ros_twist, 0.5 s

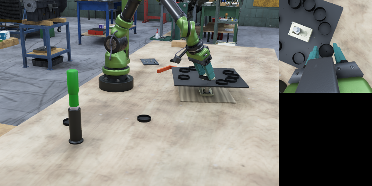R 439 -96 135, 36 34 -87, 71 -70 2, 51. Camera 563 -1418 504, -28 90 -33, 95 30 1

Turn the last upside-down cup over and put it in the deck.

twist: {linear: {x: 0.014, y: 0.058, z: -0.045}, angular: {x: 0.30, y: -0.29, z: 0.08}}
gripper: {position: 0.041}
